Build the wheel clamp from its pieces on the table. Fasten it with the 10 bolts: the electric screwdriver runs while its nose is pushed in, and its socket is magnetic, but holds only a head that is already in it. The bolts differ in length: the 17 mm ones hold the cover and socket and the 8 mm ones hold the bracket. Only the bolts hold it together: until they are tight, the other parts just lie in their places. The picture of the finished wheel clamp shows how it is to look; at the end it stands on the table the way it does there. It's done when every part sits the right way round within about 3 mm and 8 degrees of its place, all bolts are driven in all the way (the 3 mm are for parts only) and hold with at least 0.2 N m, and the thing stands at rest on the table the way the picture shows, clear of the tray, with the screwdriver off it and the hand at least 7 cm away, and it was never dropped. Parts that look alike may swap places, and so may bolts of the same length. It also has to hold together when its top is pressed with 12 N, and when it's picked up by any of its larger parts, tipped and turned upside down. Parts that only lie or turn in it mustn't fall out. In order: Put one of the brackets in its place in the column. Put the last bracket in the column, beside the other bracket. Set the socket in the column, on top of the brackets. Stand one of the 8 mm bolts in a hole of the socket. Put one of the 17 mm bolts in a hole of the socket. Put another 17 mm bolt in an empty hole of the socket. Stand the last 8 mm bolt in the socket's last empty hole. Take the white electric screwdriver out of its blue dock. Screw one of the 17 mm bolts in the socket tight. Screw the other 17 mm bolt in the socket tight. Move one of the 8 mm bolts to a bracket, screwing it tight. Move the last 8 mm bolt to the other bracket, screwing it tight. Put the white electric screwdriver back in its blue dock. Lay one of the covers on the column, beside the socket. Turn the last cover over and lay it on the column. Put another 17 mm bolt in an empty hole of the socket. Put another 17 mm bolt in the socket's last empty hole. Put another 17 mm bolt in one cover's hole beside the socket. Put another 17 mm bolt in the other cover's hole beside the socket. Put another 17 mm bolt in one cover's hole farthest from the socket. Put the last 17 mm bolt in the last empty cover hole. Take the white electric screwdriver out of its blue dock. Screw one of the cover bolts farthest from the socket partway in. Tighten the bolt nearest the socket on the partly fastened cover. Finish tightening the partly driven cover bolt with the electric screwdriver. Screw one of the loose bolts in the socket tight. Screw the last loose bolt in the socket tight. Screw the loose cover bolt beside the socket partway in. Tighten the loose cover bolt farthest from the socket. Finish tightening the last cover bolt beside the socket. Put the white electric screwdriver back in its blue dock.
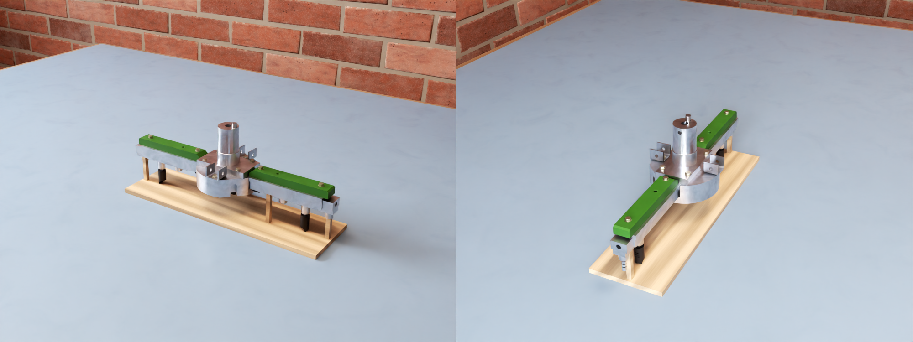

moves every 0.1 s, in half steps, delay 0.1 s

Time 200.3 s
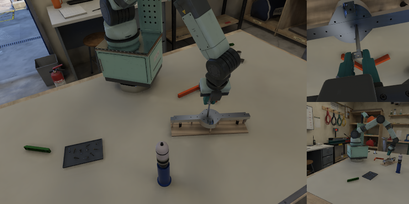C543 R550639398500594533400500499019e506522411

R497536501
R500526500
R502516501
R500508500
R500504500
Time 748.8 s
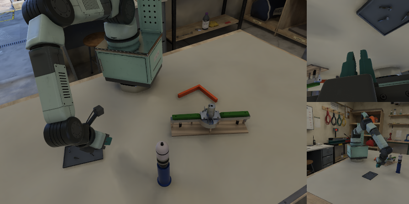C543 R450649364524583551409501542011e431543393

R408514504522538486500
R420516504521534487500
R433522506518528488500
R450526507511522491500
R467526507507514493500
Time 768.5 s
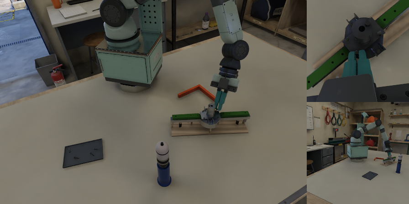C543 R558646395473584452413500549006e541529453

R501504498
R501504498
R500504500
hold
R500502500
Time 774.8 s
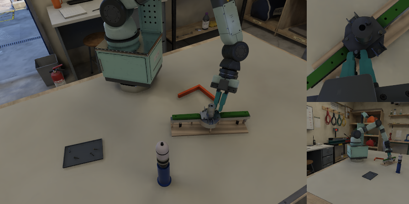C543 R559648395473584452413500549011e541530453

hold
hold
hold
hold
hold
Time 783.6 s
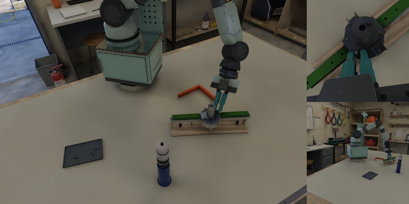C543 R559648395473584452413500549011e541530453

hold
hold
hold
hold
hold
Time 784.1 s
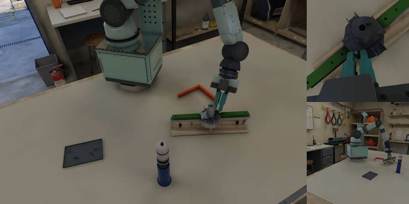C543 R559648395473584452413500549011e541530453

hold
hold
hold
hold
hold
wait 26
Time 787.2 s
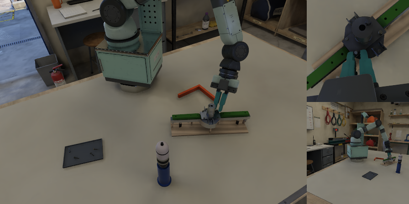C543 R559648395473584452413500549011e541530453

hold
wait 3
R500498500
R501492503
R502480504
R502466504
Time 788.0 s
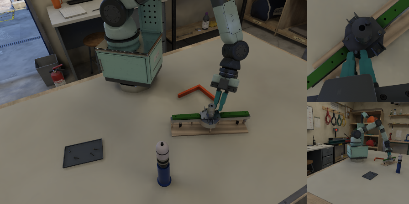C543 R559646395473584452413500549011e541529453

R502454504e478464497
R499442504
R494436498503502499500
R486444488507506497500
R472456477509510494500
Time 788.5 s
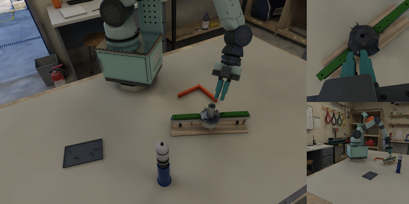C543 R558632395474584453413500550011e535519453

R457472467514512490500
R442488454519516486500
R432506447523520484500
R425514443525522481500
R420516444523522480500
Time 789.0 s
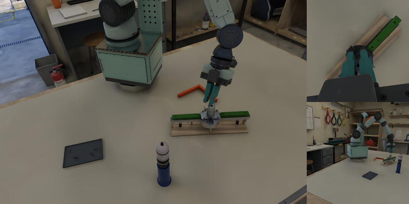C543 R544628384478593472422501562011e521510438

R419516445522522478500
R422518450523522477500
R419520453521522476500
R416522453518522476500
R415520458518522476500
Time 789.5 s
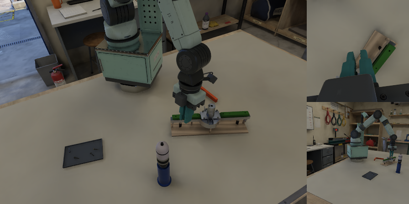C543 R522633369496600495437501578011e497510415

R415518465517522475500
R410516466516522472500
R407516469516522472500e364532462
R406514471513522473500
R408512472512522472500
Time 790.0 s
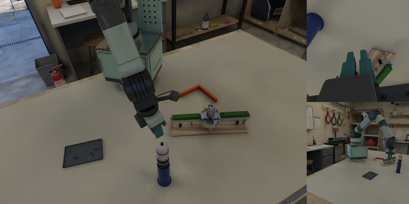C543 R497638359520598509455501589011e465517401

R407514476512522472500
R405516480512522472500
R406516485510522471500
R404518489507522471500
R400520491506522470500e386566527
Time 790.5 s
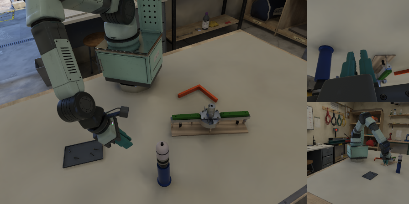C543 R471642354547587512475501597011e432529399

R406518493504522469500
R404518496504522469500
R407518498503522471500
R407516502501522469500
R403516507500522468500
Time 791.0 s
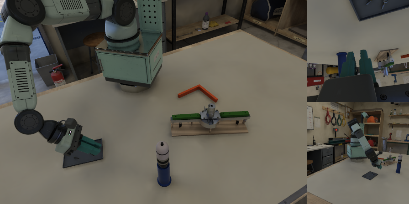C543 R445646352572570503495501600011e404547408

R406516511498522470500
R409518514498522470500
R423522514498518474500
R436526513497514479500
R453528509498512484500
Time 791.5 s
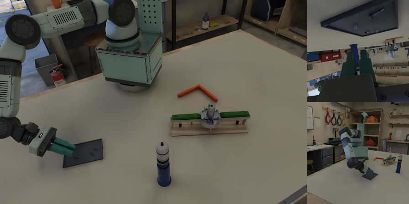C543 R421652355587548487515501599011e389567420

R468528508498508489500
R483522503499504494500
R494516501
R500510500
R500504500500500500500
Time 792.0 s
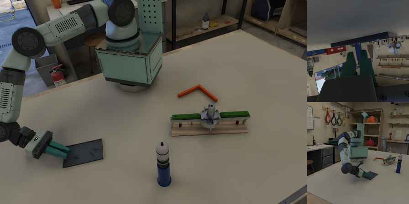C543 R415657356589541482520500598011e387579423

hold
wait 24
R504500501
R510502499
R511502498
R510502499e497502505
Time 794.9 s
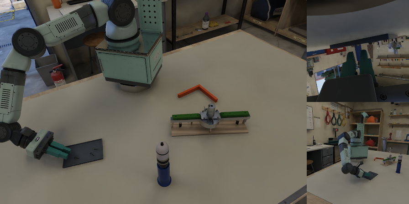C543 R416658356589541482520500598011e387579423

R510502499
R512504501
R512502501
R510502499
R508502498
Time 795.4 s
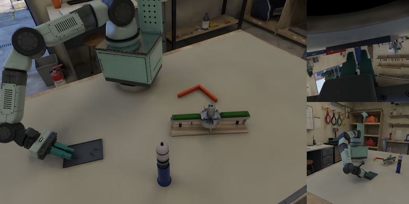C543 R419659356589541482520500598011e387579423

R508502498
R506504499
R503506499
R503508499
R500508500
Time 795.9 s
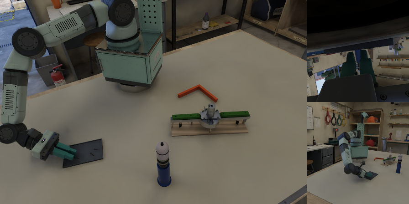C543 R421660356589541482520500598011e387579423

R500506500
R500504500
R500504500
hold
R500504500
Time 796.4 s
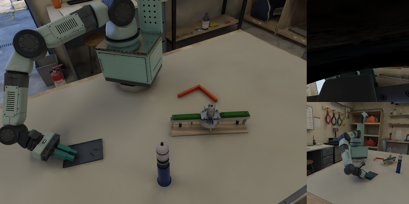C543 R421661356589541482520500598011e387581423

hold
R500500500
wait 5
R500500500500500500489
hold
hold
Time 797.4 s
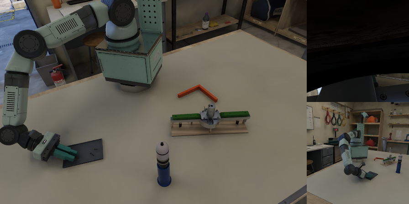C543 R421661356589541482520500598010e387581423

hold
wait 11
R500498500
R500492500
R506486502501498503500
R516480501501494506500
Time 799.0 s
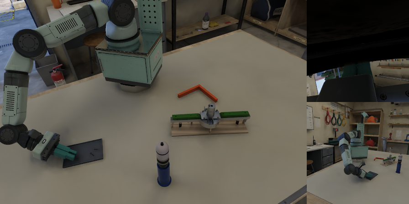C543 R421660356589542482520500598006e387580423

R532478500501488510500
R547474498502480516500
R566474499501474520500
R581480501501468527500
R590484502500464529500
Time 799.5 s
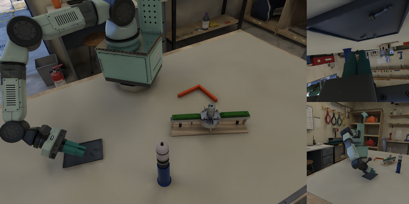C543 R434654356584554497503501600006e391567417

R593486502499462531500
R594488503496462531500
R596488507493462532500
R592488514490464529500e582438461
R591490518488464528500
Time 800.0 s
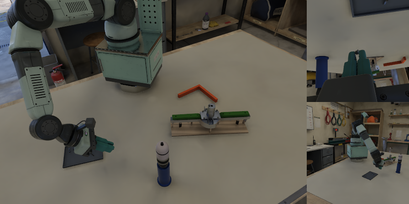C543 R460650358561576521467501594006e412548402

R590490520488464528500
R585488521487464527500
R586486522483462525500
R590486524482462524500
R590486527480462523500
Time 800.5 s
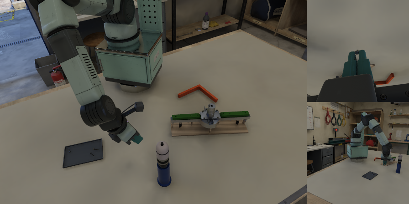C543 R485647364532592525436501577006e438532395

R584484530478464522500
R586482534477462520500
R586482536473462518500
R584482540472462517500
R583484546473460515500
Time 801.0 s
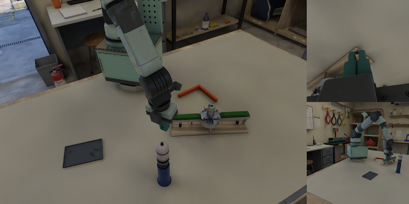C543 R508643373507599509413502549006e471518400

R583486549472460513500
R583486549469462510500
R579488548468462508500
R569494544471466507500
R555500537478472504500
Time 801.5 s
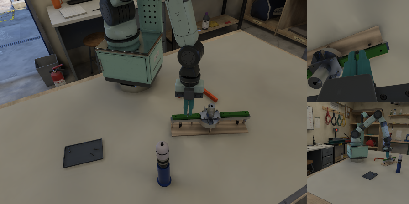C543 R530639386499598482401501514006e504509421

R543506529483480503500
R528512519489486502500
R513516509493492500500
R505514503
R502510501
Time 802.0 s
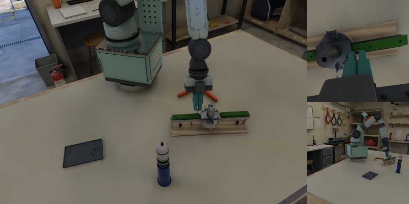C543 R538642392501595470400500499006e522511439

R500506500
R500504500
hold
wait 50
R498500499
R499500497
